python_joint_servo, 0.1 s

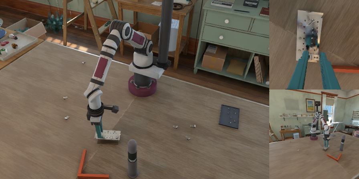R joints 1 42 91 -13 54 51, 449 -2 837, 0 1 -100, 92 39 1, 23. Camera 989 457 1718, -66 -34 -67, -45 89 -1
arm.servo_j([0.010, 0.740, 1.589, -0.235, 0.947, 0.898])
arm.gripper.move(0.023)

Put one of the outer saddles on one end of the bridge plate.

arm.servo_j([0.018, 0.755, 1.578, -0.240, 0.947, 0.907])
arm.gripper.move(0.015)
